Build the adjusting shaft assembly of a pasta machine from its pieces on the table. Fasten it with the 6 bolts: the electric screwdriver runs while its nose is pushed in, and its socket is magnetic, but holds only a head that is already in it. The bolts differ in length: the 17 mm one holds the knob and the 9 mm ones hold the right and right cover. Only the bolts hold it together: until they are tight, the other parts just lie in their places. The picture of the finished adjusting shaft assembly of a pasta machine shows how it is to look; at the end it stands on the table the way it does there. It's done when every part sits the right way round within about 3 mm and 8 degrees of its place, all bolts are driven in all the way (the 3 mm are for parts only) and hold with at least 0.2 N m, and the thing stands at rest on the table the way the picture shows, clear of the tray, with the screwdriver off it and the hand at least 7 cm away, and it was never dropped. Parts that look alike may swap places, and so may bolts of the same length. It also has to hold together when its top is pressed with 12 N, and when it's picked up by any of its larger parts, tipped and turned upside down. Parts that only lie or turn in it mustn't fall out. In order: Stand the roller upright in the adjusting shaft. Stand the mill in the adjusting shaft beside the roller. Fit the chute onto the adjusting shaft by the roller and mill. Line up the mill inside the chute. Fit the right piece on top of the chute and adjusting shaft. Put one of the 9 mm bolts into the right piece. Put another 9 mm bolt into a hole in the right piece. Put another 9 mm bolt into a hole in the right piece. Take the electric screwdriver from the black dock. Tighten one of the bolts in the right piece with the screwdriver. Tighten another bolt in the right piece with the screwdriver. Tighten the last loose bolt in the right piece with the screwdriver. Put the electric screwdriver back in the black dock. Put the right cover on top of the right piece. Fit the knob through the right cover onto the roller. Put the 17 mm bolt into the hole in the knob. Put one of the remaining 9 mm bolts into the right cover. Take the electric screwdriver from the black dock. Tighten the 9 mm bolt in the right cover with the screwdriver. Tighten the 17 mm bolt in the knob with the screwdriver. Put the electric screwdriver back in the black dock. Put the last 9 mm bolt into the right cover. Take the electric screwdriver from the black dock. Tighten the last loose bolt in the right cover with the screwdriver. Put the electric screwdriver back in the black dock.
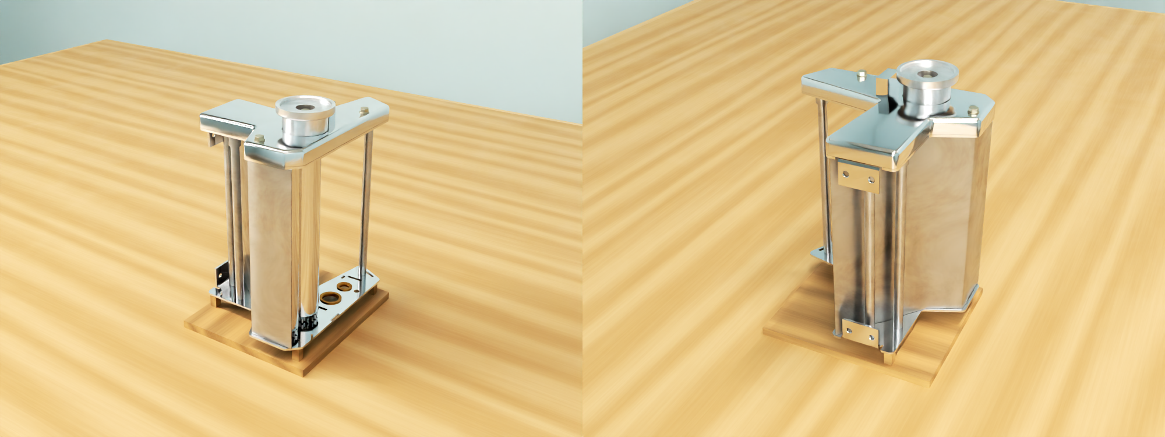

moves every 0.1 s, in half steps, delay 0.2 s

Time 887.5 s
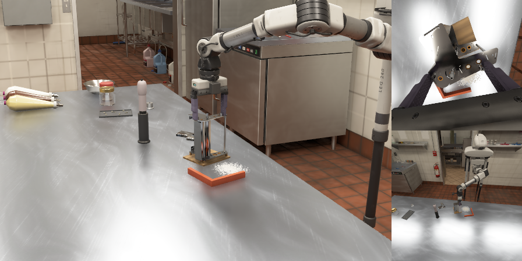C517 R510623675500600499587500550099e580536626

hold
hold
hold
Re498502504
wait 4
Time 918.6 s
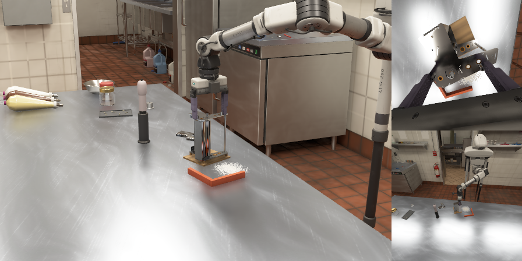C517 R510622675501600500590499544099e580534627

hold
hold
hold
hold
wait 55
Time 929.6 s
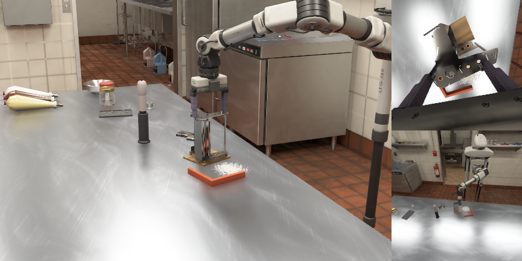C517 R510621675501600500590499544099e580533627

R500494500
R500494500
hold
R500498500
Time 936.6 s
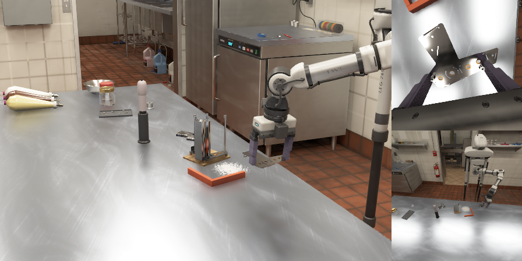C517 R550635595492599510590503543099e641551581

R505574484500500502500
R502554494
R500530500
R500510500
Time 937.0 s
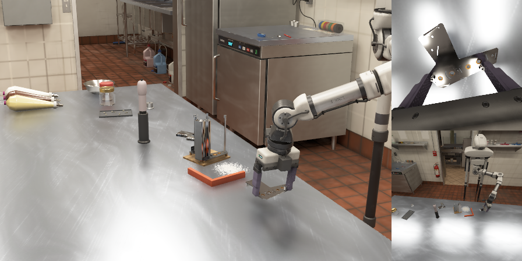C517 R552655590491599511590504543099e641562580

hold
hold
hold
hold
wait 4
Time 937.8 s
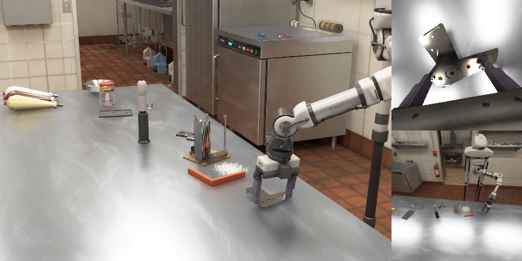C517 R552659590490599511590504542099e640565580

hold
R500502500
R502504500
R502506500
R500508500
R500508500
R500506502
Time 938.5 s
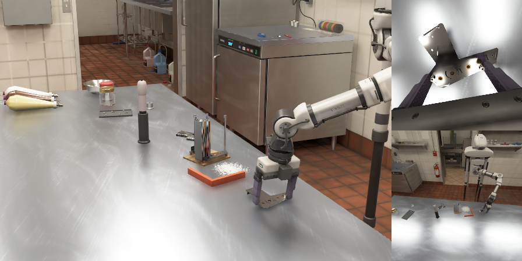C517 R552660590490599511590504543099e640565580

R500506502
R500506502
R500500500
hold
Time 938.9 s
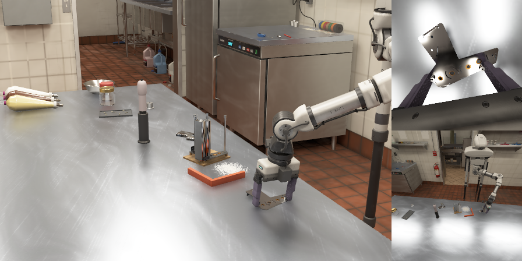C517 R552661590490599511590504543099e640566580

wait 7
R500500500500500500514
hold
hold
hold
hold
hold
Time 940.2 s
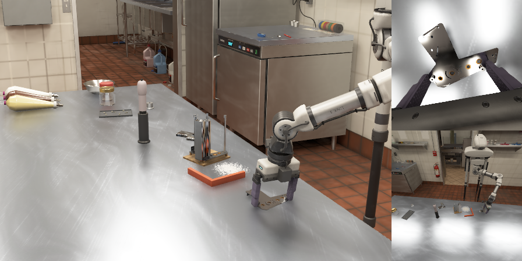C517 R552661590491599511590504542110e640566580

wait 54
R500498500
R500484500
R498468504500500500495
R487456524500508500500
R474448549498520500485
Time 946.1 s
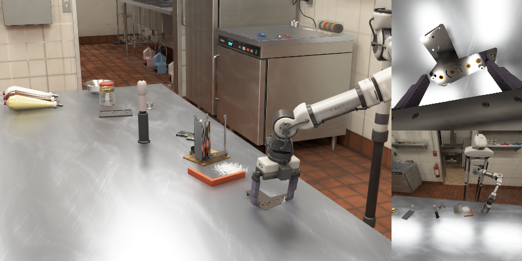C517 R552659590490599511590504543110e640565580

R464450569496530500500
R460456575496538500474
R459460579496544500500
R455460580496548500486
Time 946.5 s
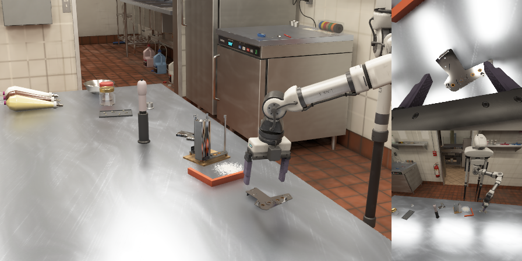C517 R546648602492599511596505527092e636559581

R455458582496552500500
R457458583494556500486
R459456585494558502500
R461456585494558502486
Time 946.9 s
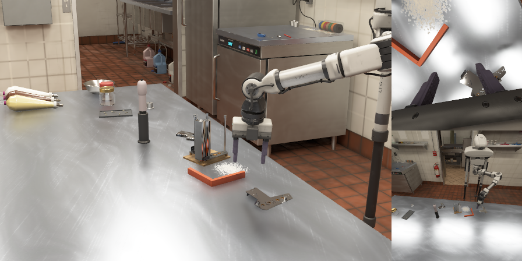C517 R537639619496599510599505490064e623555585

R457458585494558500500
R455460584494558500488
R453462582496556500500
R455462582496554500489
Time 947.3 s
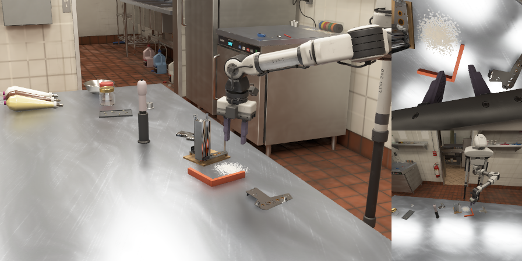C517 R527630637499600506585504448037e608551592

R455462582494550500500
R457464579494546502494
R462466575496540502500
R466468569498532500500
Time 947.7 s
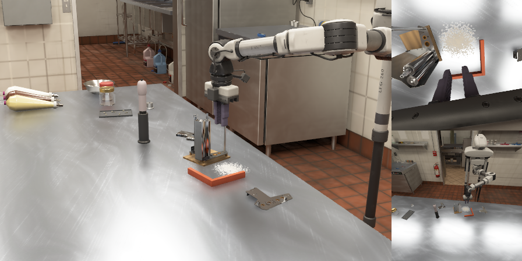C517 R518622655500600502559501419015e594548604

R472474553498522500500
R479482537498512500500
R489490518500506502500
R496496506500502502503
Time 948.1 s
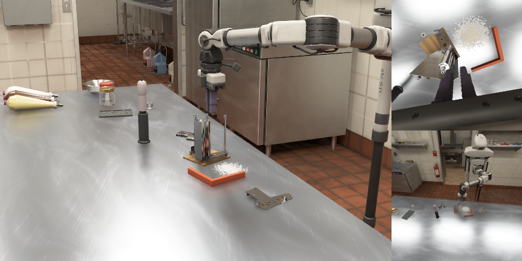C517 R511616668500600500540500408015e584546615

R500498500500500500500
R500500500
hold
R500500500500500500494
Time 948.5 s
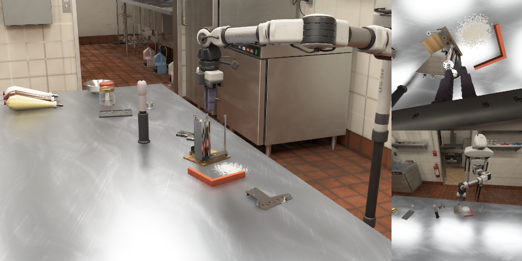C517 R510615670500600500538500408018e583546617

R500500500
hold
hold
hold
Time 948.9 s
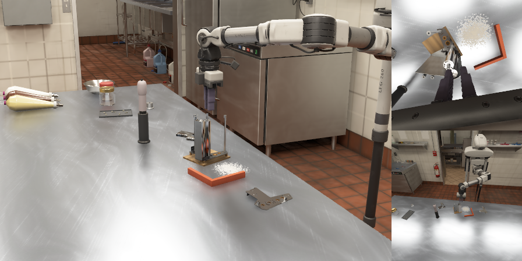C517 R510615670500600500538500408012e583546617

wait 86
R496502502500498500500
R488506504500496500500
R480512507500494500500
R476516507500494500500
R478520505500494500500
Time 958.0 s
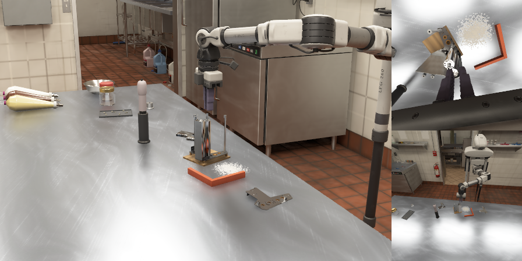C517 R509615670500600500540500408012e582546618

R486522504
R492524502
R496524502
R500522500
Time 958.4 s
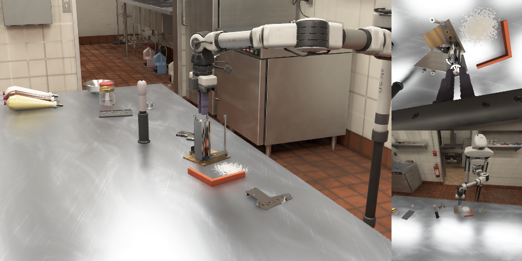C517 R505619671500600500543500410012e579549622

R500516500
R500510500
hold
hold
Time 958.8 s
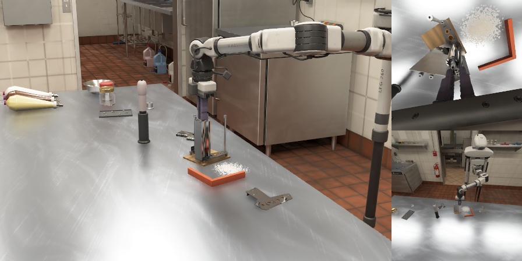C517 R504624672500600500543500410012e578551622

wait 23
R500500500500500500488
hold
hold
hold
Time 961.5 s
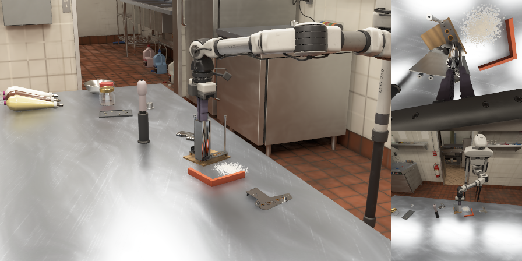C517 R504624672500600500543500410012e578552622

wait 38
R500500498
hold
R502500496
R502502496
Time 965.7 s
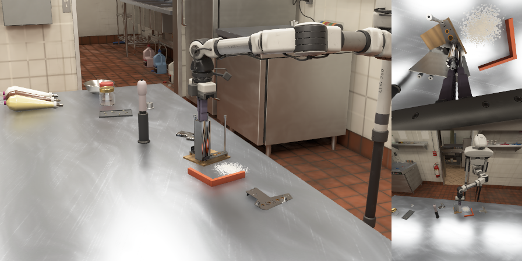C517 R504624671500600500543500410006e578552622

R502502496
R502502496
R502502496
R500502496
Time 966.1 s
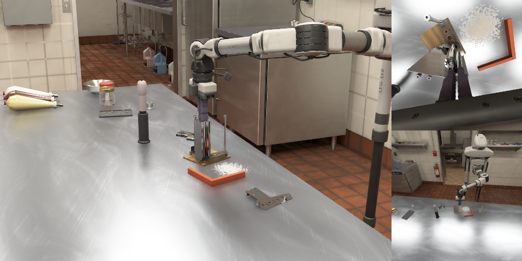C517 R505624671500600500543500410006e579552621

hold
R500502498
hold
hold
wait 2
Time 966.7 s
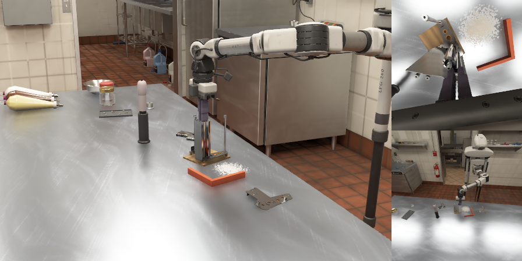C517 R505624670500600500543500410006e579551621

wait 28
R500502502
hold
hold
hold
hold
hold
hold
hold
hold
hold
hold
hold
hold
hold
hold
hold
hold
hold
hold
hold
hold
hold
hold
hold
hold
hold
R500502500500500500515
R500502500500500500506
hold
hold
hold
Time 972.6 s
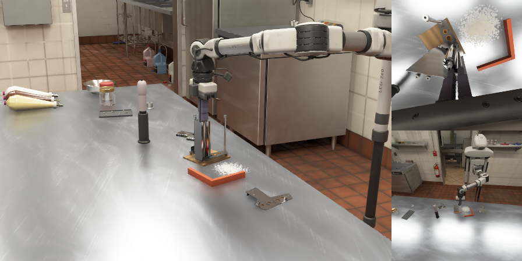C517 R505624670500600500543500410006e579551621

hold
hold
hold
hold
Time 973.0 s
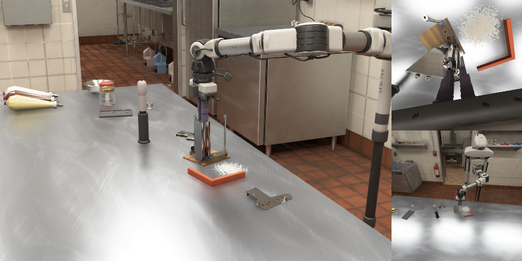C517 R505625670500600500543500410012e579552621

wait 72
R498500502
R498500502502498500500
hold
R500500500500500500500
R500500500
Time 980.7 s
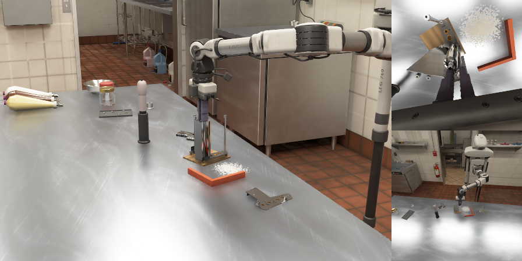C517 R504625671500600501544501410012e579552621

hold
hold
hold
hold
hold
R500502500
hold
R500504500
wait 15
R500504500500500500488
hold
hold
hold
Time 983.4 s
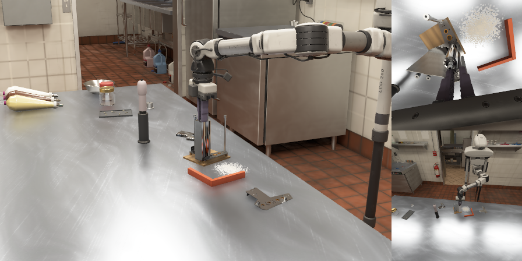C517 R504625671500600500544500410012e579552621

hold
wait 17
R500504500500496500500
R498504500500488500500
R498502500500480500500
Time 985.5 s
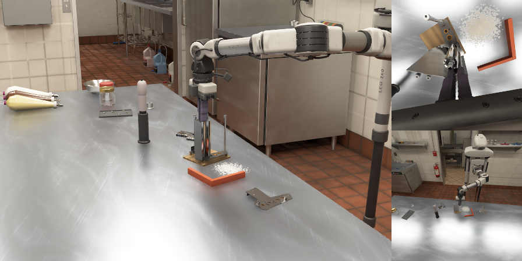C517 R504625671500600500544500410006e579552621

R500504500500472498500
R500504500500466500500
R498504500500464500500
R498504500500462500500
